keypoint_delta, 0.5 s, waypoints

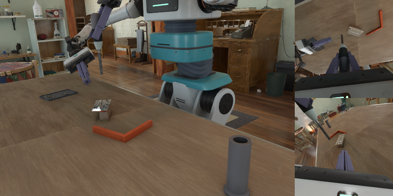R -260 228 990, 37 48 -80, -87 47 -12, 2. L -194 46 920, -45 87 -23, 46 0 -89, 34. Base. Camera 323, -1 30 95, 100 5 0

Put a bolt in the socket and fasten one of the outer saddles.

R557533463513438484520419474 L500499500485500531517500470 B500500500
